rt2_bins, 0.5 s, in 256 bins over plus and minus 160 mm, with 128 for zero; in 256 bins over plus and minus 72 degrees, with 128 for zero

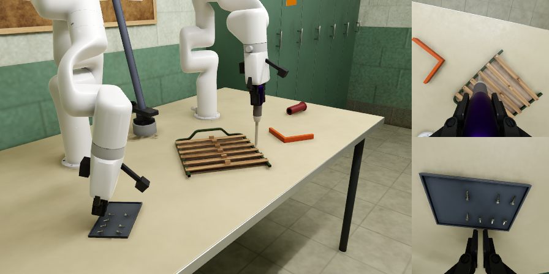R 444 -474 53, -21 -16 -97, 71 -71 -4, 8. L 492 123 213, 10 1 -100, 18 -98 1, 36. Camera 1127 -812 512, -64 68 -37, 73 68 -2

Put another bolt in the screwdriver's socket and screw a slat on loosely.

0 128 128 128 128 128 128 229 128 128 124 128 128 128 255
